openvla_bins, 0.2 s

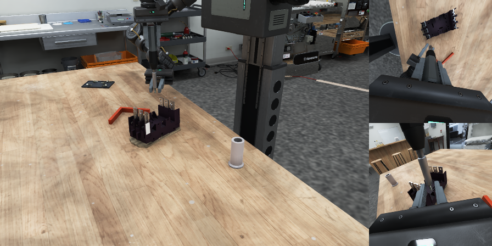R -110 -129 1163, -10 61 -79, -100 -4 9, 22. L -113 -281 1078, 1 90 45, -96 13 -24, 29. Base. Camera 540, -1 -90 -44

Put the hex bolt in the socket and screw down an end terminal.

128 126 131 128 128 128 50 128 128 128 128 128 128 0 128 128 128
